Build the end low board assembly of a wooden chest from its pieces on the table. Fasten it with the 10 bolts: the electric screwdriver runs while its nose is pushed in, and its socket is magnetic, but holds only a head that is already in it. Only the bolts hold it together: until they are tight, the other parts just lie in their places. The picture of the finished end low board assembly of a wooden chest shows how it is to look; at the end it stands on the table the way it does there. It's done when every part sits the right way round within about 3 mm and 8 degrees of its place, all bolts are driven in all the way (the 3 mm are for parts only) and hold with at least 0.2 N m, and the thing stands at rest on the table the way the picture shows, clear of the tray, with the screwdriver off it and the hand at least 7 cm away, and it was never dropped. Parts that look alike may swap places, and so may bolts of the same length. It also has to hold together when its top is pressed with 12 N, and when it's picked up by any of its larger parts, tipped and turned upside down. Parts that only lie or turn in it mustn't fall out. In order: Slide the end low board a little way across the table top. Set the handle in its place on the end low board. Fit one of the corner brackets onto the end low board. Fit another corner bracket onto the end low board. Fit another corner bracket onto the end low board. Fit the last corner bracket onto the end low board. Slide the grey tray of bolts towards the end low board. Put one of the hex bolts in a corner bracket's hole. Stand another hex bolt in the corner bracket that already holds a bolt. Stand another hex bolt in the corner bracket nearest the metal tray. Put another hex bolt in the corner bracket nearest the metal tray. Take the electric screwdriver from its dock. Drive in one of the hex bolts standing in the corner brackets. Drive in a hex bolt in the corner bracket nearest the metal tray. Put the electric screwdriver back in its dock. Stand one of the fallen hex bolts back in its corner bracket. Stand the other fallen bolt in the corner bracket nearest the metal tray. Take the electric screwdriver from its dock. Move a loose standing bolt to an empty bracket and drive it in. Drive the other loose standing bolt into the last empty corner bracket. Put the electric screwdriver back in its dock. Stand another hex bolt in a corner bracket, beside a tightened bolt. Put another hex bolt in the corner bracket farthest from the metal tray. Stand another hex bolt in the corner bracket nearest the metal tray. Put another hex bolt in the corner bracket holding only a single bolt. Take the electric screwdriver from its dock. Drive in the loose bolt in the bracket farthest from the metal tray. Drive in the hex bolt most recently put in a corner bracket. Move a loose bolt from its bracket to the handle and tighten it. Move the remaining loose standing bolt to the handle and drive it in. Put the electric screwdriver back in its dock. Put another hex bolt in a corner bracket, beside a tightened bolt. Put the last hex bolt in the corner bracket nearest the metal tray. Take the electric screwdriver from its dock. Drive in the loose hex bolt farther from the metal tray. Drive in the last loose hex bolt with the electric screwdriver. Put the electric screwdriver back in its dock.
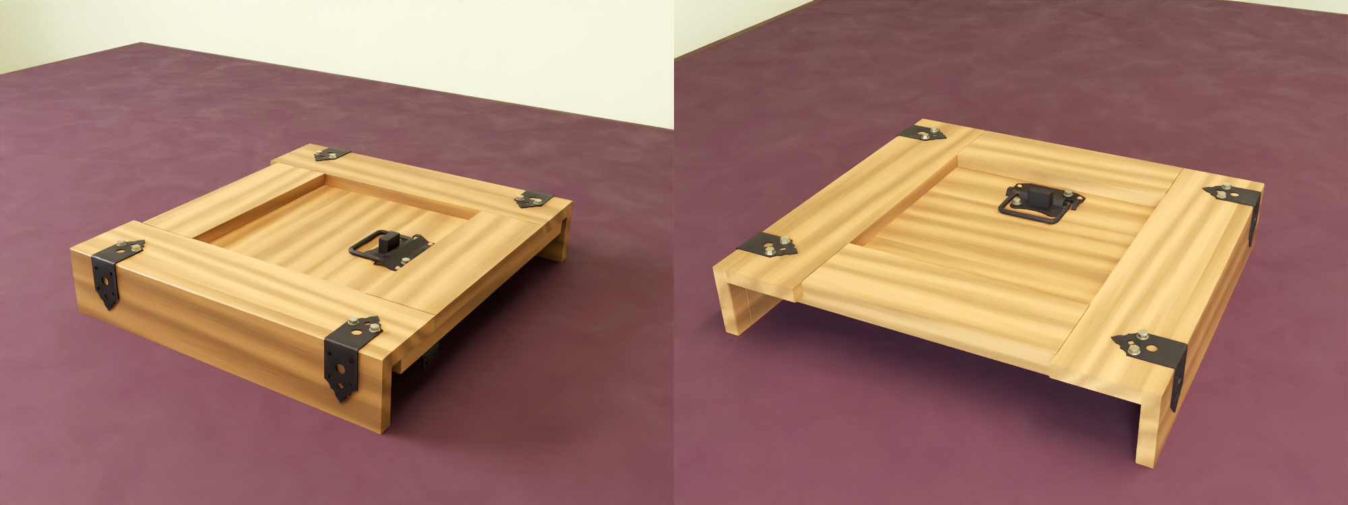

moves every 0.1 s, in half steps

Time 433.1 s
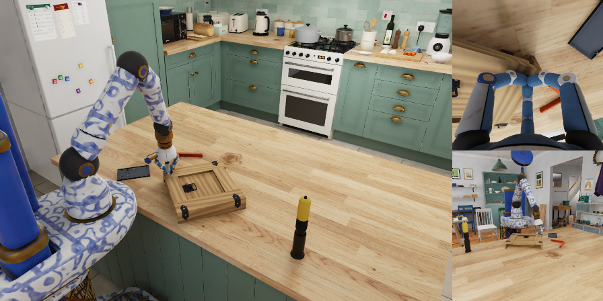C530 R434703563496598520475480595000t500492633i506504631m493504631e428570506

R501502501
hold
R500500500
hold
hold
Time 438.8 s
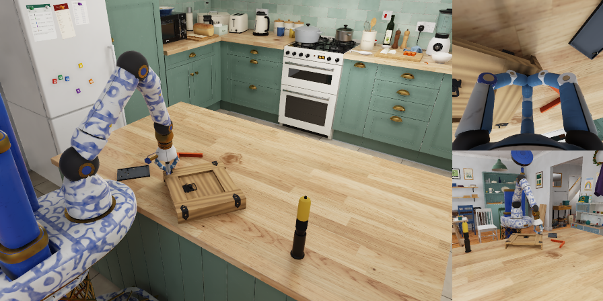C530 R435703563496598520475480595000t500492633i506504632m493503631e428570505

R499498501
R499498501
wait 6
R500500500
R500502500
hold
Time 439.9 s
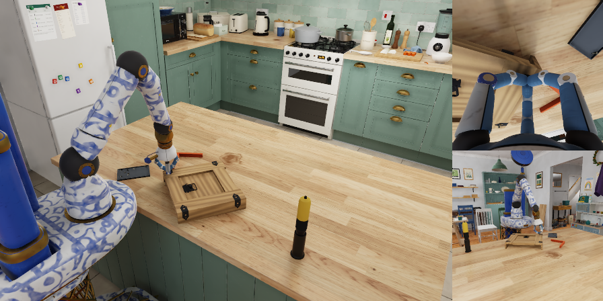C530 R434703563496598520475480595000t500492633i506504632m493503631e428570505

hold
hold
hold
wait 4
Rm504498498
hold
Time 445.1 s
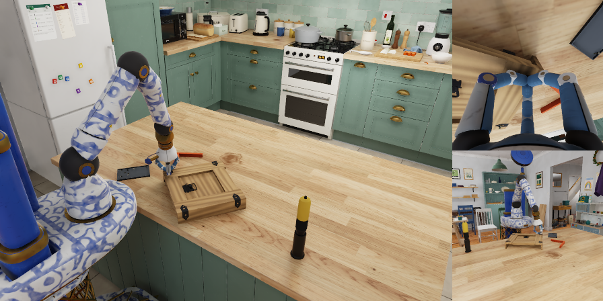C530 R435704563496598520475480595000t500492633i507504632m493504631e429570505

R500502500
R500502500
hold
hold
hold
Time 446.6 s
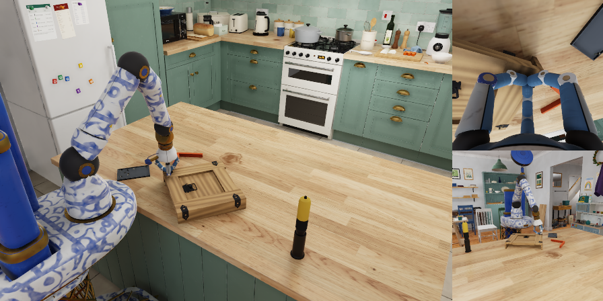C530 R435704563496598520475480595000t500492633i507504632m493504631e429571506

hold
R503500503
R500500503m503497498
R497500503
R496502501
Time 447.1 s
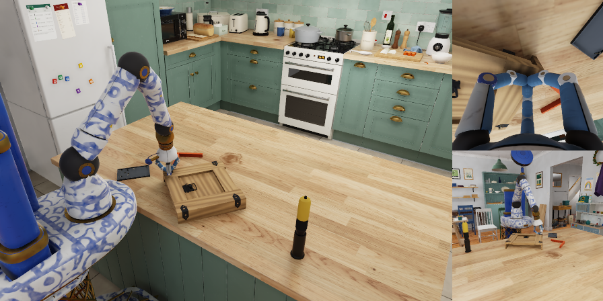C530 R435704563496598520475480595000t500492633i507504632m493503631e429571506

R496500501
R496500498m504498497
R497500497i496498497
R500500494
hold
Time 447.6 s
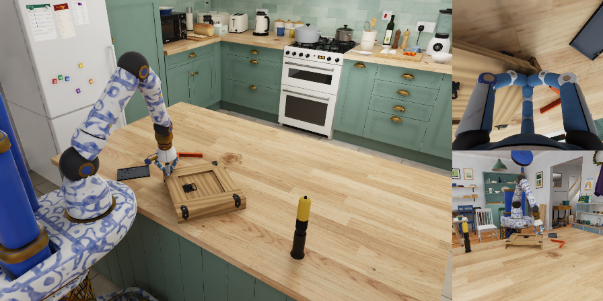C530 R434704563496598520475480595000t500492633i507504632m494504631e429570506

R503500497i495497497
hold
R503500500
R503502500
R503502503m504498498
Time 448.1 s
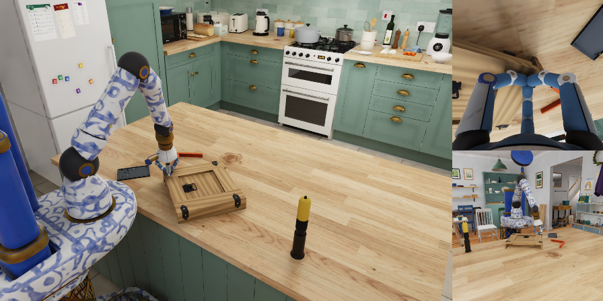C530 R435704563496598520475480595000t500492633i506504632m493504631e429571506

hold
R500500503
hold
R497502503
hold
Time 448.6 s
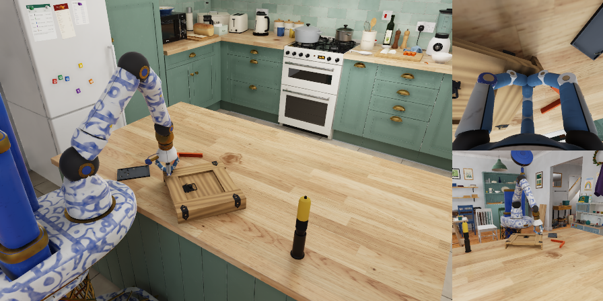C530 R435704563496598520475480595000t500492633i507504632m494504632e429571506

R497500500
R499500499
hold
R500500497
hold
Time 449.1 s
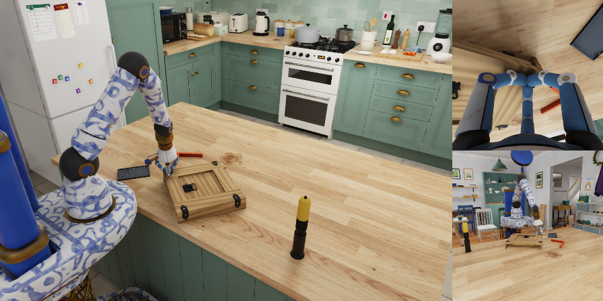C530 R435704563496598520475480595000t500492633i506504632m494504632e429571506

R501500499
Rm504497497
R503502500
R501502501
R501500501
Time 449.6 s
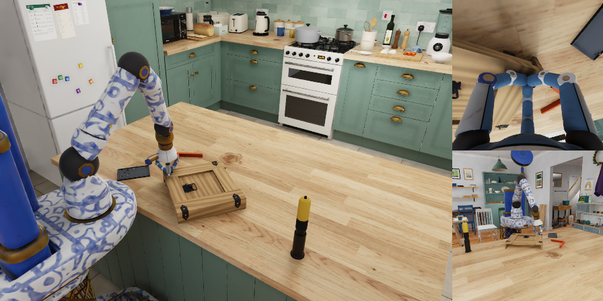C530 R435704563496598520475480595000t500492633i506504632m494504632e429571506

hold
R500500500
hold
hold
hold
hold
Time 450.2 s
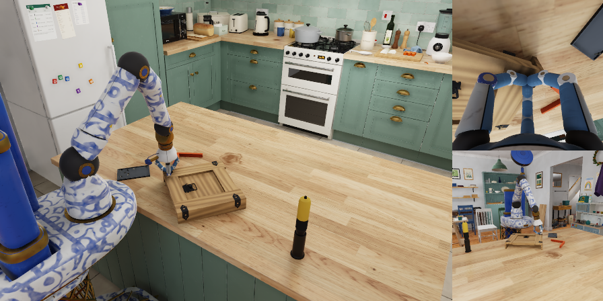C530 R435704563496598520475480595000t500492633i506504632m494503632e429571506

Re509502495
hold
Rt500502499i497499498m502499498
Rt500501500i499500500m501500500
Rt500499500i501500500m499500500
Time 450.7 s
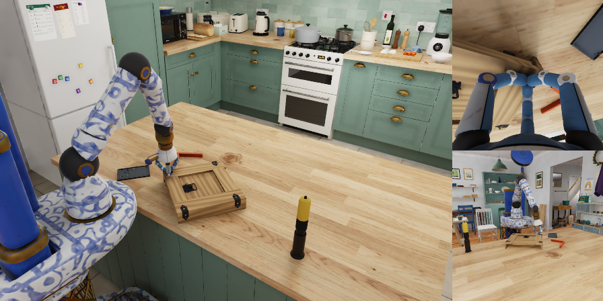C530 R435704563496598520475480595000t500492633i506504632m493504632e430571505

Rt500498500i502501500m498501500
Rt500497500i503501500m497501500
Rt500496500i503502500m497502500
Rt500495500i504503501m496503501
hold
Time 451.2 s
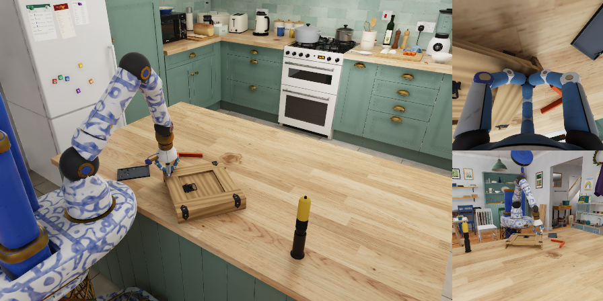C530 R435704563496598520475480595009t500487633i510506632m490506632e430571505

Rm497502501
Ri502501500
hold
hold
R499498499
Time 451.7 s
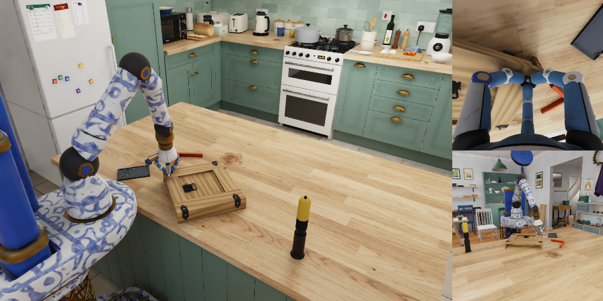C530 R435704563496598520475480595013t500485633i513507633m488507633e430571505

R499492499
R500486500
R503482503496500498500
R508482509490500498500
R515486516480500496500
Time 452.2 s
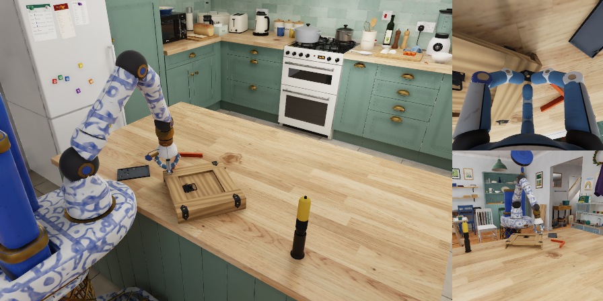C530 R436701564497599515475485596013t500485633i513508633m487507633e428569505

R521488519476500495500
R518490519476498495500
R512492513482500495500
hold
hold
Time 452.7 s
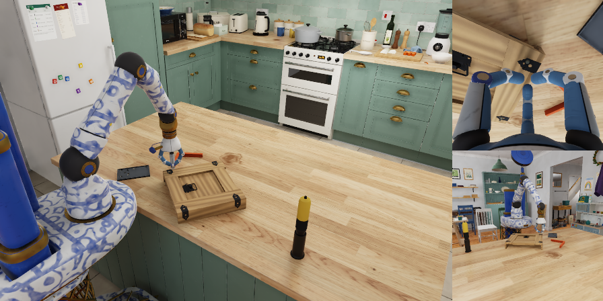C530 R439700566500600500475500597013t500485633i513508633m487507633e425572512

hold
hold
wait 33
R497492500500502500500
R491482503500508500500
R477482508500518500500
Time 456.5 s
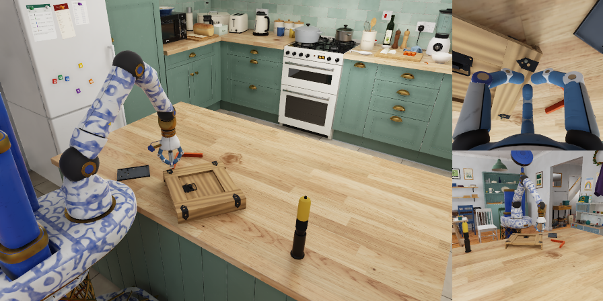C530 R438697567501600500479500598013t500485633i513508633m487507633e424571511

R461492511500530500500
R446500515499542501500
R433502519500552500500
R423502523500562500500
R420504525500564500500
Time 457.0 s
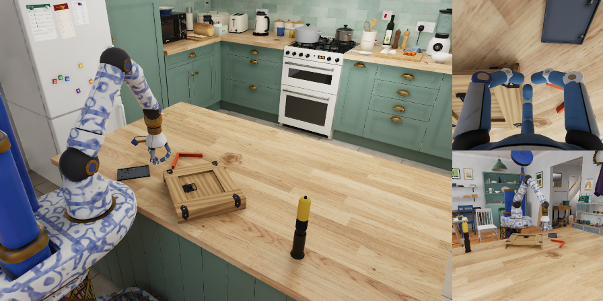C530 R423697572501600500525500597013t500485633i513507633m487507633e412569516

R420506525500566500500
R420506525500566500500
R418504524501568501500
R420504523501568501500
R424502521500564500500
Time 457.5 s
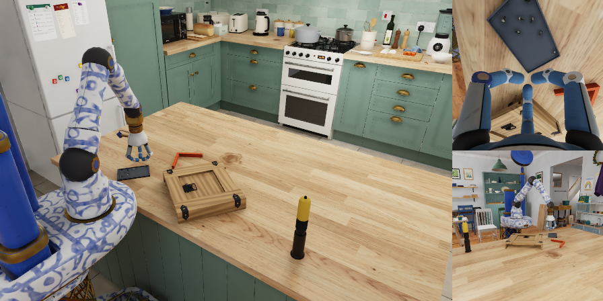C530 R404699577500600500576500565013t500485633i513507633m487507633e396571522

R431502520500560500500
R440504518500554500500
R453508514500544500500
R467522512501530501500
R479544506501514501500
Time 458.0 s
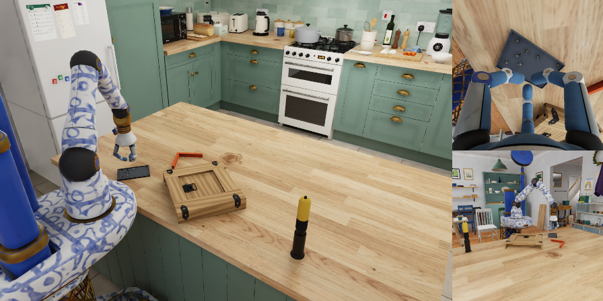C530 R392701580500600499595501531013t500485633i513507633m487507633e384574525

R489550502
R496542501
R500526500
R500512500
hold
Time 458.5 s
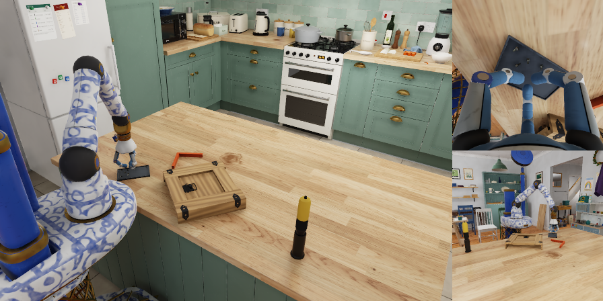C530 R391711580499600500596501530013t500485633i513508633m487507633e383579530

hold
hold
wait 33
R497504503503502500500
R491512511507502499500
R487516515511504498500
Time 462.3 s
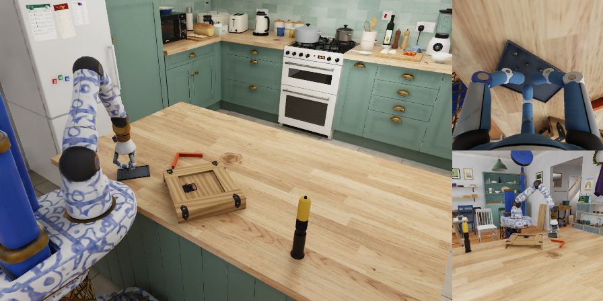C530 R389712582500600503596499529013t500485633i513508633m487507633e383580531

R485516516514504498500
R488516511513502499500
R493516507
R497514503
R499512501
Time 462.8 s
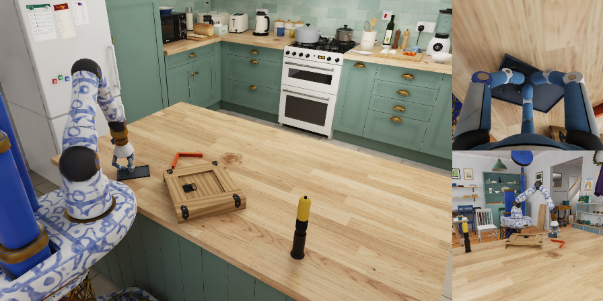C530 R387716585501600510596497527013t500485633i513508633m487507633e380582532

R500508500
hold
hold
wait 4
R500502500
R500504500
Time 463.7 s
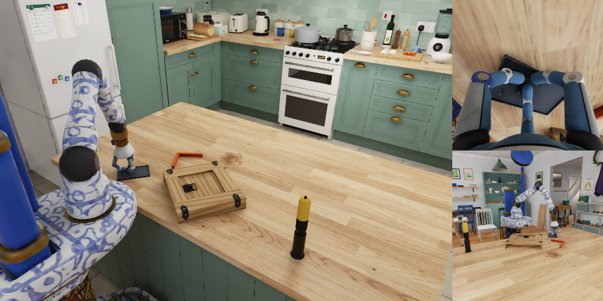C530 R387717585501600510596497527013t500485633i513508633m487507633e380583533

R500506500
R499504499
R499504499
R499504499
R500504500
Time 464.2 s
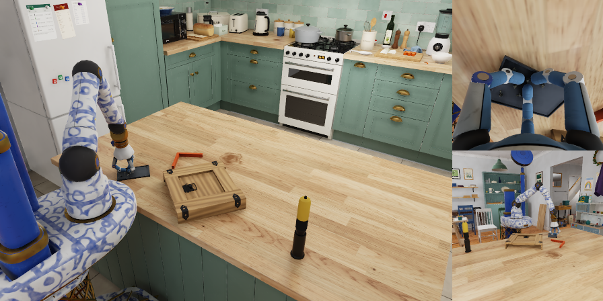C530 R387719585501600510596497527013t500486633i513508633m488507632e380584533

R500500500
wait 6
Rt500504500i497498500m503498500
R500502500t500505500i496497500m504498500
Rt500505500i496497500
R500502500t500505500i495497500m504498500
Rt500500499i499500499m500499500
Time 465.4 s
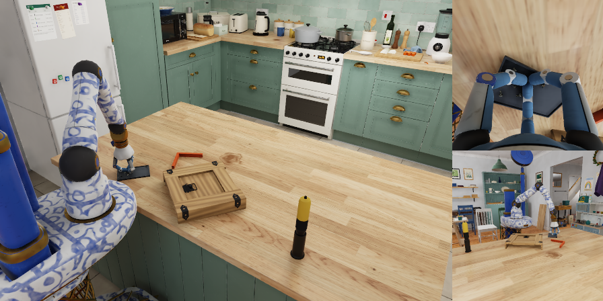C530 R387719585501600510596497527004t500491633i509505633m491505632e380584533

Rt500501499i496498497m503498498
Rt500502497i495497495m504497496
Rt500503498i495497497m504498497
Ri496497497
hold
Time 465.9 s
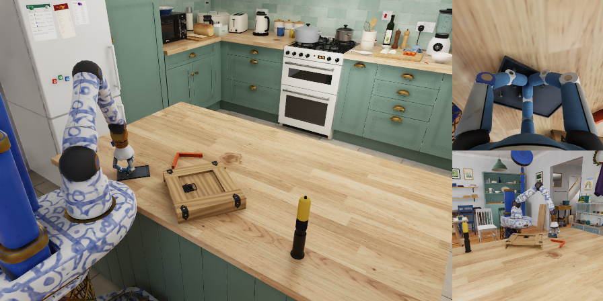C530 R387719585501600510596497527004t500490632i508505632m492505632e380584534

R500494500
R499484499
R499468499
R500452500
R509432497
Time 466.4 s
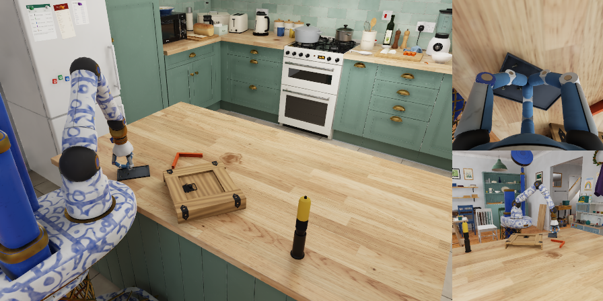C530 R387712584501599510596497527003t500490632i508505632m492505632e380580530

R520420489
R548436472499492499500
R572466457497486500500i497497498
R587488449497484500500
R590496449496482498500
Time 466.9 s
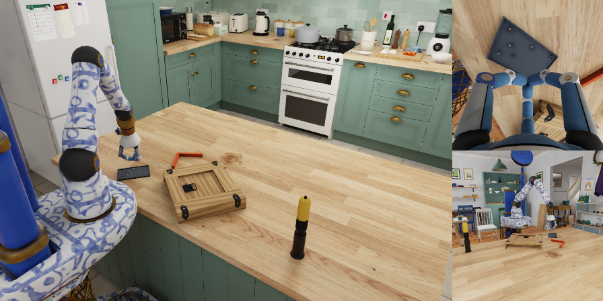C530 R401699577500600510594497535003t500490632i508505632m492505632e390569520

R594500448496482498500m504497498
R594500448496484498500
R595498447496484498500
R591498445496484498500m503498497
R590500447497484500500
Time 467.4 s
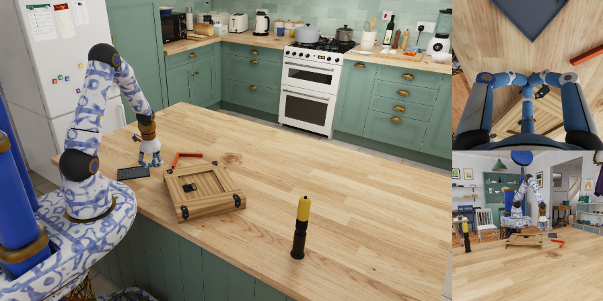C530 R423699564500600507588497548003t500490632i509505632m492504632e406566514

R590500449497484500500
R590498449496484498500
R590496449496484498500
R588498448496484498500
R590500444496484498500i497497498
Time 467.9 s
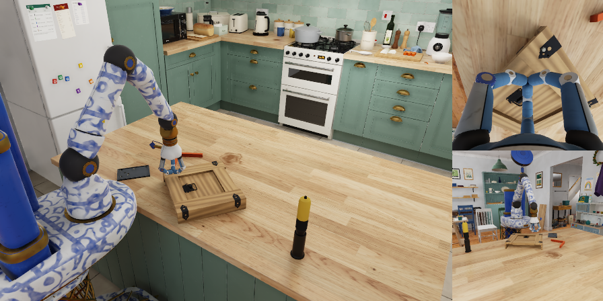C530 R449699549499600504578498562003t500490632i509505632m492504632e420566506

R588502445497484500500
R588500448497484500500
R590500449496484498500
R588502448496484498500
R580510451497486497500
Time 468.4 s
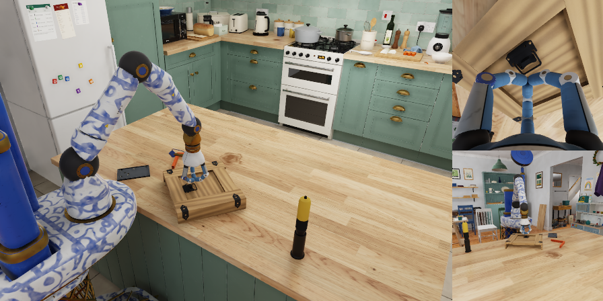C530 R472699535499600500568500574003t500490632i509505632m492504632e433569498

R568520459499488499500
R543528473499492499500
R517534489
R501530499
R500524500
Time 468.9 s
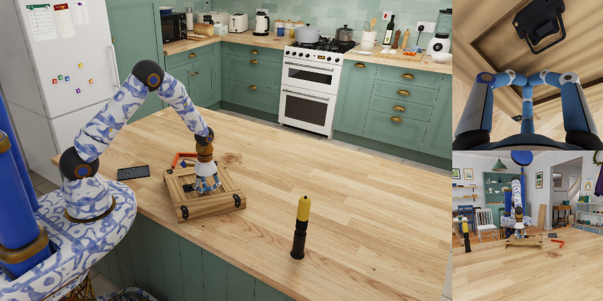C530 R482706529500600500563500578003t500490632i509505632m492504632e442575497

R500516500i497496498
R500510500
hold
R500500500i497497498
hold
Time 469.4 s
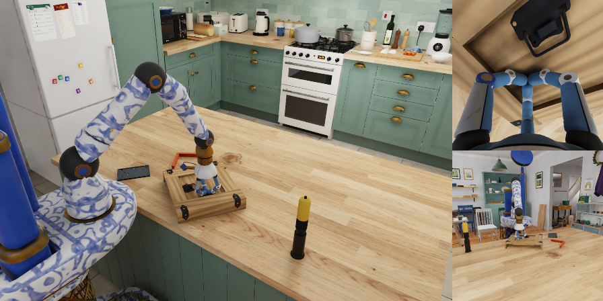C530 R482709529500600500563500578003t500490632i509504632m492504632e443576498

hold
hold
hold
Rt500502499i498498499m502499499
Rt500501500i499500500m501500500
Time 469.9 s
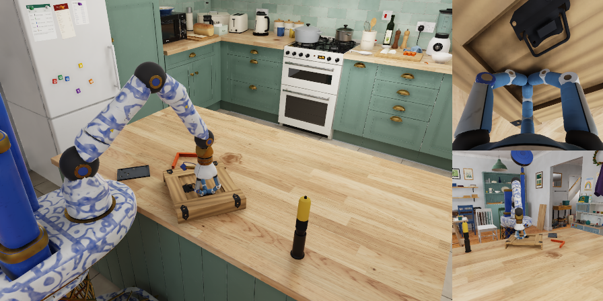C530 R482709529500600500563500577003t500490632i509504633m492504632e443576498

Rt500499500i501500500m499500500
Rt500498500i502501500m498501500
Rt500497500i503501500m497501500
Rt500497500m497502500
Rt500496500i503502500m497502500
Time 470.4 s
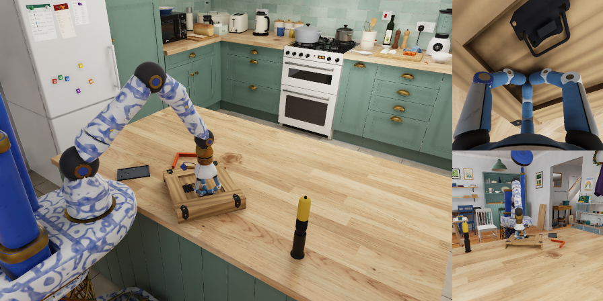C530 R482709529500600500563500577008t500487632i511505632m490505632e443576498

Rt500498500
Ri502501500
hold
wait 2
R500498500
R500490500
